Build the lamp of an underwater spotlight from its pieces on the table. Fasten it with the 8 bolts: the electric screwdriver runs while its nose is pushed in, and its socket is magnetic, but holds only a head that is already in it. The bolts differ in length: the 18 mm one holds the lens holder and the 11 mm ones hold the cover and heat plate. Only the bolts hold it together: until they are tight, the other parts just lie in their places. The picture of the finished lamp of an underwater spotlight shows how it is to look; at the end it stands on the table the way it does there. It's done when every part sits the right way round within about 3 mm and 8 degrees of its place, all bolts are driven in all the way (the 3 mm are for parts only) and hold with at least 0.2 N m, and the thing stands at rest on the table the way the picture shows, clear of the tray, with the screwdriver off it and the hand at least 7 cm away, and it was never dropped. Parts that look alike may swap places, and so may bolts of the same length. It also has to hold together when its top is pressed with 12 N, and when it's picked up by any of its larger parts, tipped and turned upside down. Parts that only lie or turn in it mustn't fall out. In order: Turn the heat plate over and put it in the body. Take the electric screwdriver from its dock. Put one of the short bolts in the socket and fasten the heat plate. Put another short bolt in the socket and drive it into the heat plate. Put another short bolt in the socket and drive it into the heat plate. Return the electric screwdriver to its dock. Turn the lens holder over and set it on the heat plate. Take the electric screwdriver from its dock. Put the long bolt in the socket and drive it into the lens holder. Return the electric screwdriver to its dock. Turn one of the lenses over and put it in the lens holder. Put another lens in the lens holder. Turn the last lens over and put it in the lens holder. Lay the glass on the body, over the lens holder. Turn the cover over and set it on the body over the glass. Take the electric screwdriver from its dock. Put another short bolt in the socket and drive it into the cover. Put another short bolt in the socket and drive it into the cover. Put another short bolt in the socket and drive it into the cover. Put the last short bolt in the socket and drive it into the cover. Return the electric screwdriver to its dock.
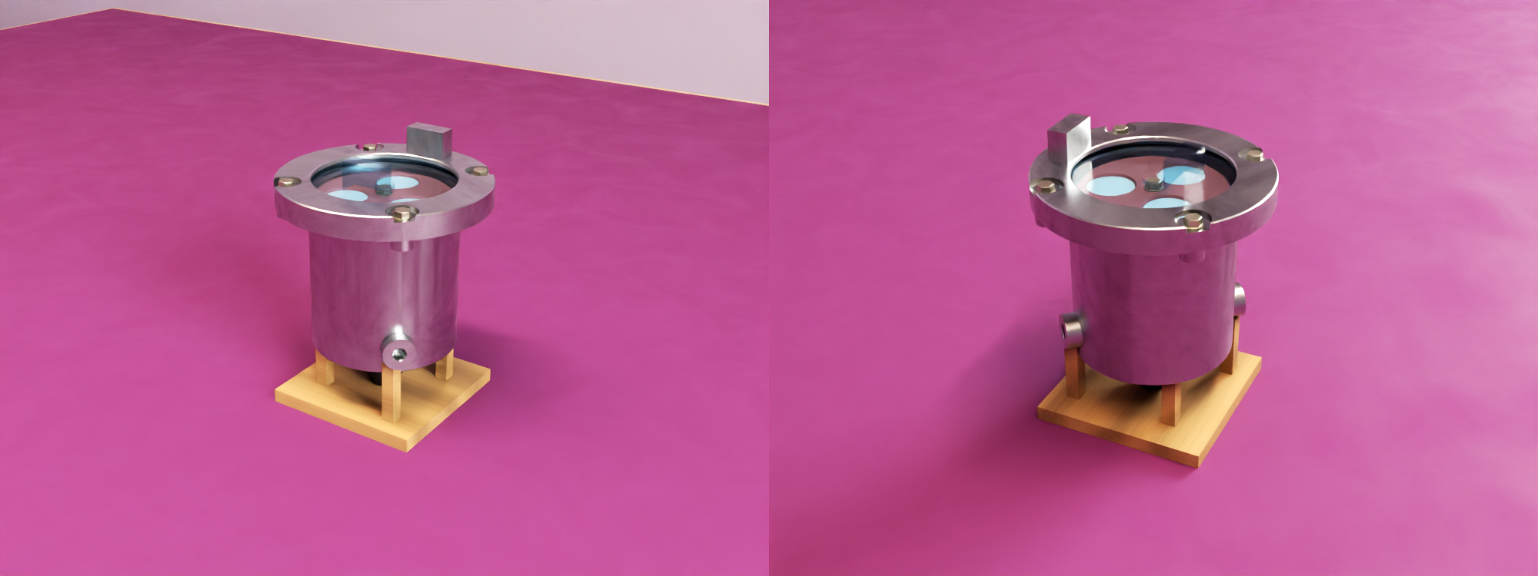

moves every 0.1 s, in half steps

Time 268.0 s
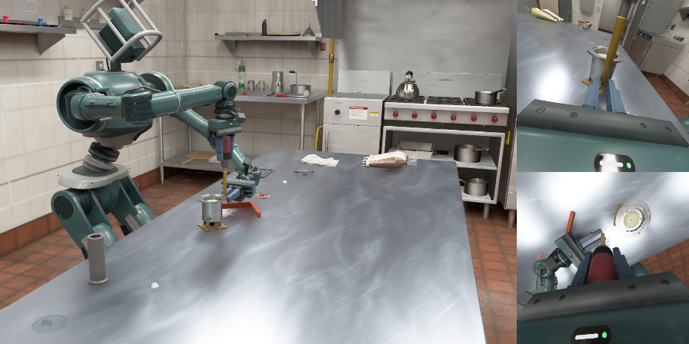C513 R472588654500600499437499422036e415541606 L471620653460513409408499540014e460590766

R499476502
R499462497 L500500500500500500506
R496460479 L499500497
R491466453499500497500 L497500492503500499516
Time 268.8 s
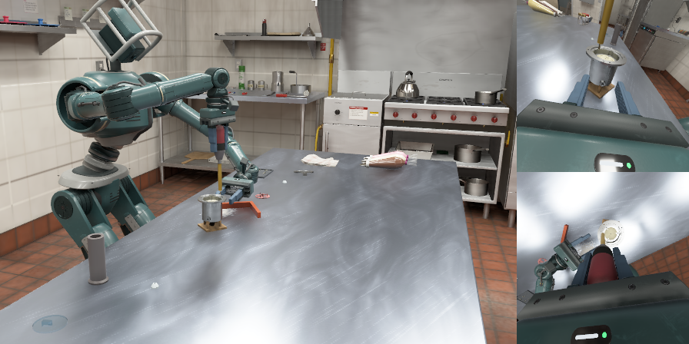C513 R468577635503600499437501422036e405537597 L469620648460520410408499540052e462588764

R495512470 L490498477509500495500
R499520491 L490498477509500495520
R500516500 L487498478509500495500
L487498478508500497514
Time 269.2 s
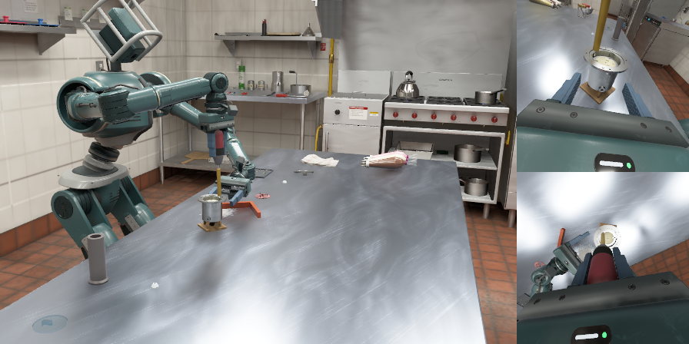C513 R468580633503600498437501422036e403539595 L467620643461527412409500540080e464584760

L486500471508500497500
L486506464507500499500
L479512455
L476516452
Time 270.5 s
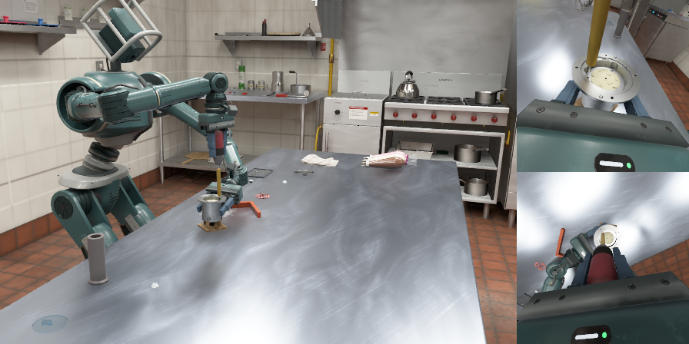C513 R468580633503600498437501422036e403539595 L461623630461531413409499541064e461584746

L500500500500500500460
L497500501500500500490
L497500501500500500490
L497500501500500500490
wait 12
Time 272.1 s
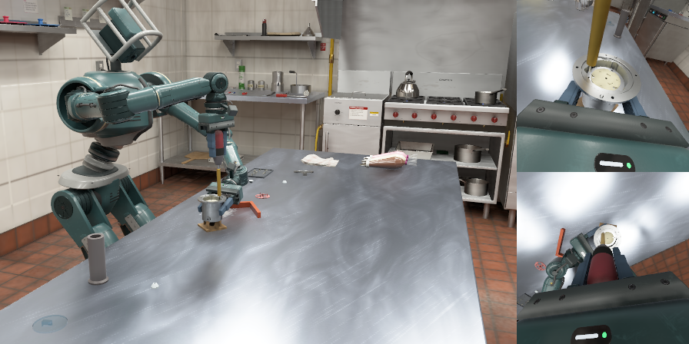C513 R468580633503600498437501422036e403539595 L461623630461531413409500540063e461584746

hold
hold
hold
hold
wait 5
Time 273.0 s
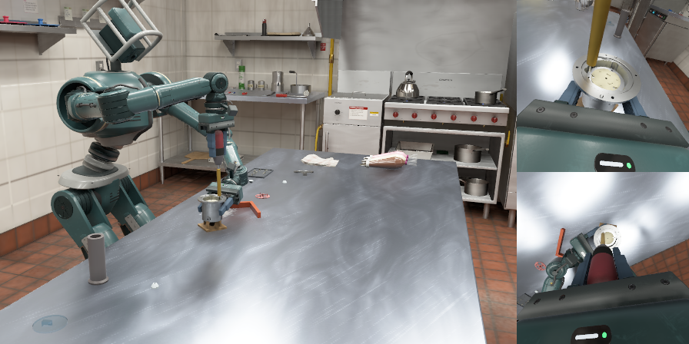C513 R468580633503600498437501422036e403539595 L461623630461531413409500540063e461584746

hold
hold
hold
hold
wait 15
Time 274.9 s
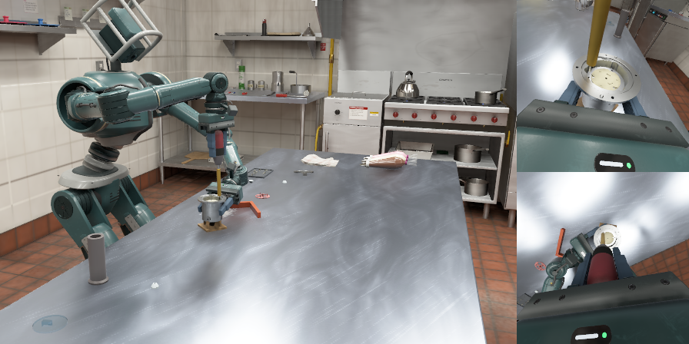C513 R468580633503600498437501422036e403539595 L461623630462531413408500540063e461584746

hold
hold
hold
hold
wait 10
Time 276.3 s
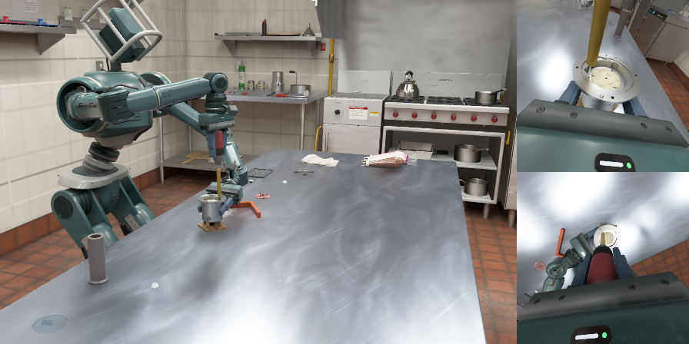C513 R468580633503600498437501422036e403539595 L461623630462531413408500540063e461584746

hold
hold
hold
hold
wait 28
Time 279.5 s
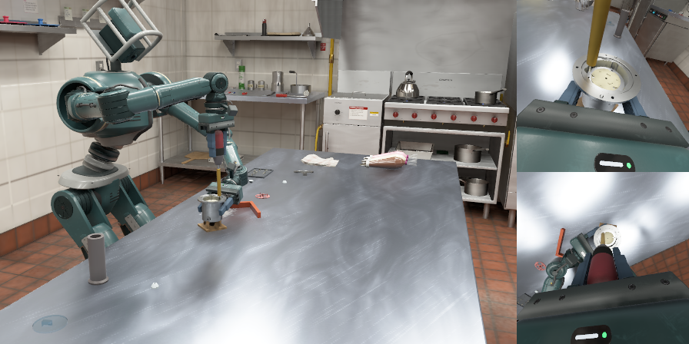C513 R468580633503600498437501422036e403539595 L461623630462531413408500540063e461584746

hold
hold
hold
hold
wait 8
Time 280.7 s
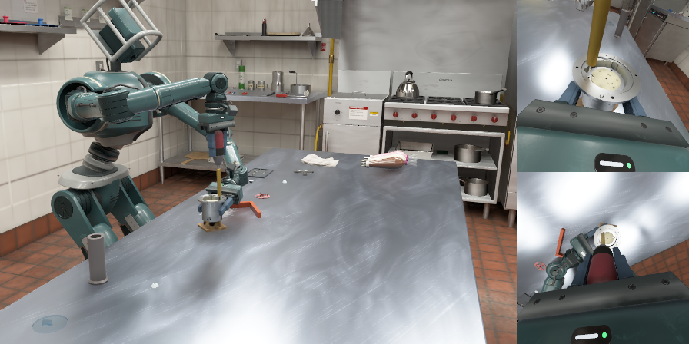C513 R468580633503600498437501422036e403539595 L461623630462531413408500540063e461584746

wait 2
R500500500
R500502500
R501506498
R501506498
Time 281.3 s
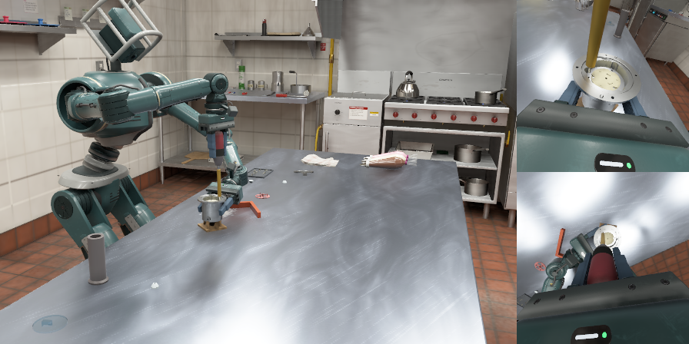C513 R468581633503600498437501422036e403539595 L461623630462531413408500540063e461584746

R498506499
R498506499
R500504500
R500502500
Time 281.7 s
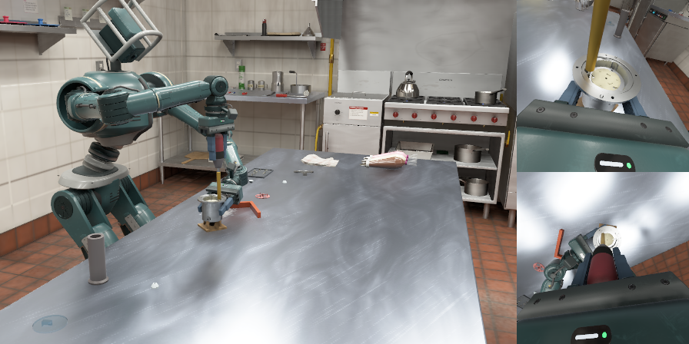C513 R468583633503600498437501422036e402540595 L461623630462531413408500540063e461584746

R500500500
R500502500
hold
R500498500 L500500500
hold
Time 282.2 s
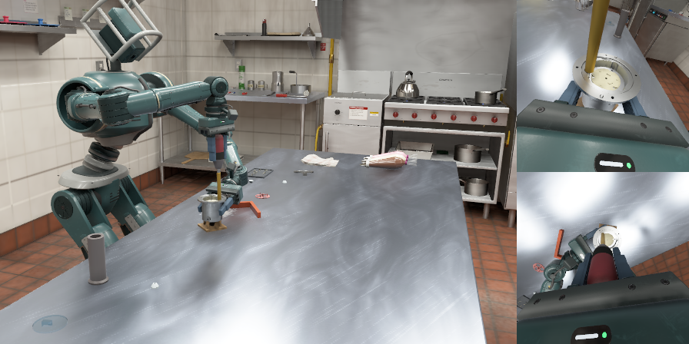C513 R468583632503600498437501422036e402540595 L461623630462531413408500540063e461584746

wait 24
R503500499
R502500501
R499500504
R497500501
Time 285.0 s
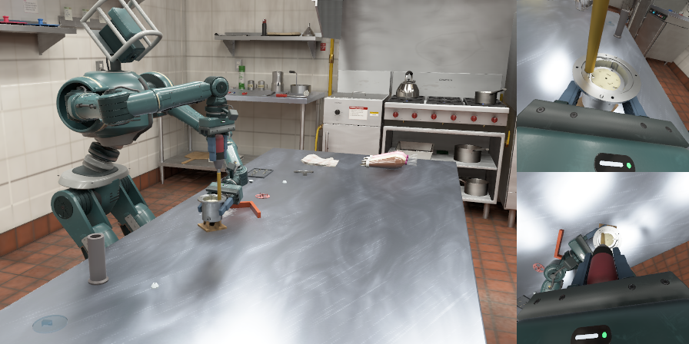C513 R468583633503600498437501423036e403540595 L461623630462531413408500540063e461584746

R499498497
R501498498
R501498503
R499498502
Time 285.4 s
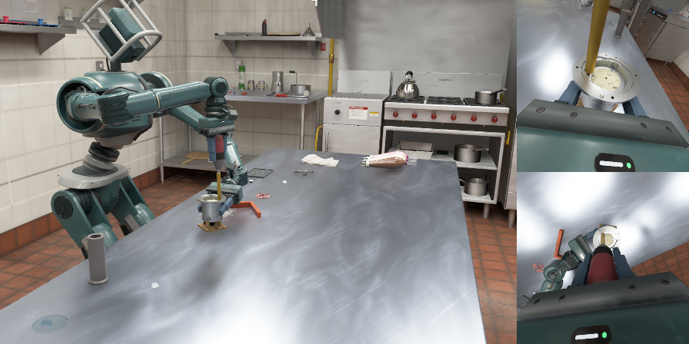C513 R468583632503600498437501422036e403540595 L461623630462531413408500540063e461584746

R498498499
R501498498
R504498501
R501498503
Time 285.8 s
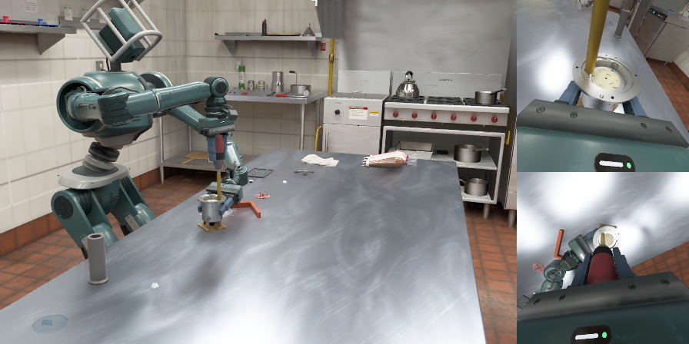C513 R468583633503600498437501422036e403540595 L461623630462531413408500540063e461584746

R497500501
hold
hold
R502502501
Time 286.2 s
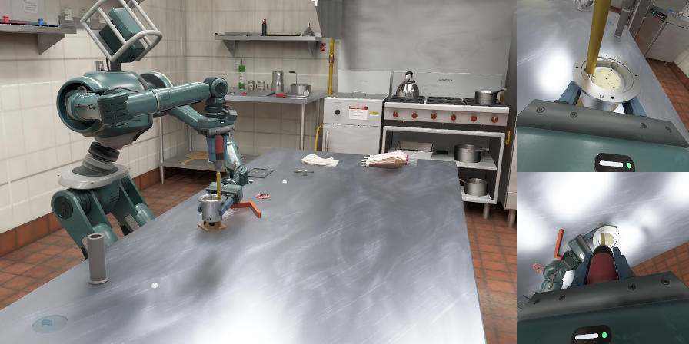C513 R468584633503600498437501422036e402541595 L461623630462531413408500540063e461584746

R502504501
R500504500
R501502498
R501504498
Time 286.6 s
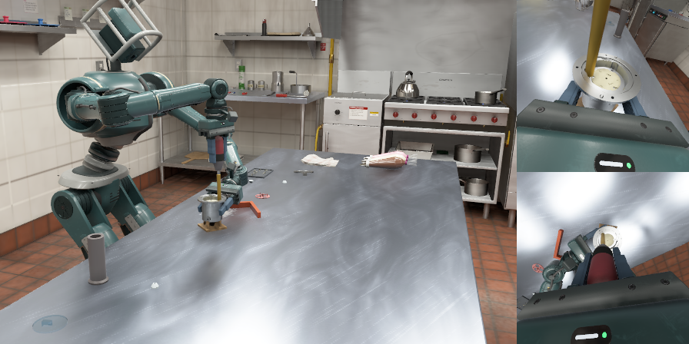C513 R468585633503600498437501422036e402541595 L461623630462531413408500540063e461584746

R500504500
R500504500
hold
hold
R500498500
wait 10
R500500500
R500504500
R500510500
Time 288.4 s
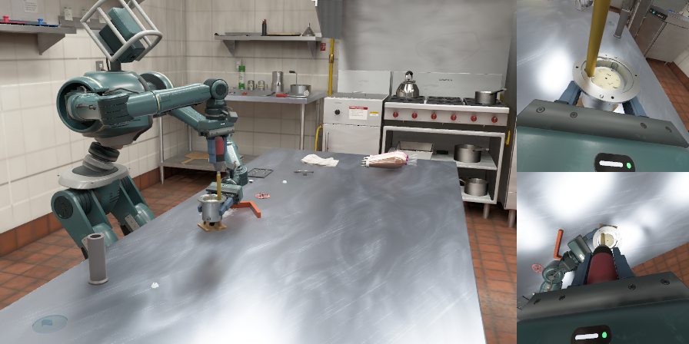C513 R468585633503600498437501422036e402541595 L461623630462531413408500540063e461584746

R500514500
hold
R500512500
hold
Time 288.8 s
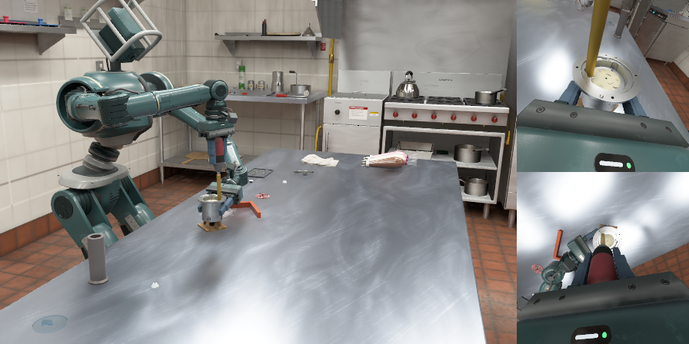C513 R468586633503600498437501422036e402542595 L461623630462531413408500540063e461584746

R500512500
R500512500
hold
R500514500
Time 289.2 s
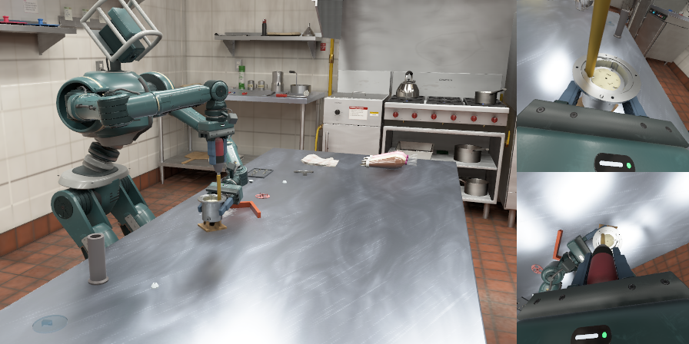C513 R468586633503600498437501422036e402542595 L461623630462531413408500540063e461584746

hold
hold
hold
hold
